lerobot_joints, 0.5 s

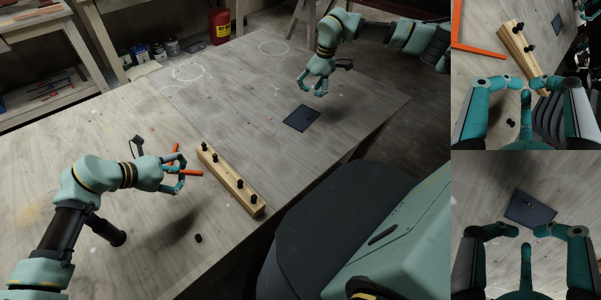R joints 79 60 -80 87 -130 109 74, 511 -424 127, 0 0 -100, -12 99 0, 28, tips 0 -21 133, 19 11 132, -19 11 132. L joints 64 52 -70 94 -83 71 -82, 506 155 146, 1 -76 -64, 1 -64 76, 12, tips 0 14 133, 12 -7 132, -12 -7 132. Torso joints 344. Base. Camera 151 245 661, 51 -35 -78, -61 -79 -5
{"right_j1.pos": 78.7, "right_j2.pos": 60.1, "right_j3.pos": -80.4, "right_j4.pos": 86.5, "right_j5.pos": -130.3, "right_j6.pos": 108.6, "right_j7.pos": 74.0, "right_grip.pos": 19, "right_thumb_x.pos": 0.0, "right_thumb_y.pos": -21.5, "right_thumb_z.pos": 132.9, "right_index_x.pos": 19.0, "right_index_y.pos": 10.8, "right_index_z.pos": 132.2, "right_middle_x.pos": -18.9, "right_middle_y.pos": 11.3, "right_middle_z.pos": 132.5, "left_j1.pos": 64.0, "left_j2.pos": 52.4, "left_j3.pos": -70.2, "left_j4.pos": 94.1, "left_j5.pos": -82.9, "left_j6.pos": 70.9, "left_j7.pos": -81.8, "left_grip.pos": 8, "left_thumb_x.pos": 0.0, "left_thumb_y.pos": 14.0, "left_thumb_z.pos": 132.6, "left_index_x.pos": 12.1, "left_index_y.pos": -6.9, "left_index_z.pos": 132.1, "left_middle_x.pos": -12.2, "left_middle_y.pos": -6.6, "left_middle_z.pos": 132.1, "t1.pos": 343.6, "forward.pos": 0.0, "left.pos": 0.0, "turn_left.pos": 0.0}

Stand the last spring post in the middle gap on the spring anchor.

{"right_j1.pos": 78.5, "right_j2.pos": 60.8, "right_j3.pos": -80.1, "right_j4.pos": 86.0, "right_j5.pos": -130.3, "right_j6.pos": 108.4, "right_j7.pos": 74.5, "right_grip.pos": 19, "right_thumb_x.pos": 0.0, "right_thumb_y.pos": -21.4, "right_thumb_z.pos": 132.9, "right_index_x.pos": 19.1, "right_index_y.pos": 11.0, "right_index_z.pos": 132.1, "right_middle_x.pos": -18.9, "right_middle_y.pos": 11.4, "right_middle_z.pos": 132.4, "left_j1.pos": 64.0, "left_j2.pos": 52.4, "left_j3.pos": -70.2, "left_j4.pos": 94.1, "left_j5.pos": -82.9, "left_j6.pos": 70.9, "left_j7.pos": -81.8, "left_grip.pos": 8, "left_thumb_x.pos": 0.0, "left_thumb_y.pos": 13.6, "left_thumb_z.pos": 132.2, "left_index_x.pos": 12.3, "left_index_y.pos": -7.0, "left_index_z.pos": 132.3, "left_middle_x.pos": -12.4, "left_middle_y.pos": -6.8, "left_middle_z.pos": 132.3, "t1.pos": 343.6, "forward.pos": 0.0, "left.pos": 0.0, "turn_left.pos": 0.0}
